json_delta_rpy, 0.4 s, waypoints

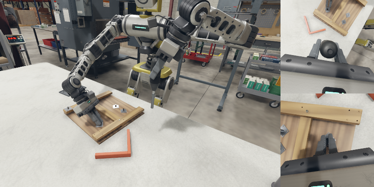R 520 68 25, -16 55 -82, 96 28 0, 9. L 440 297 305, 11 -41 -90, -97 -25 0, 36. Base. Camera 857 522 481, -73 -49 -48, -58 82 4

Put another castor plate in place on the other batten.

{"right": {"position": {"x": 0.2, "y": -0.3, "z": 2.0}, "grip": 0.00}, "left": {"position": {"x": -0.2, "y": 0.1, "z": 1.1}, "grip": 0.23}, "base": {"forward": -0.2, "left": 0.0, "turn_left": 0.0}}
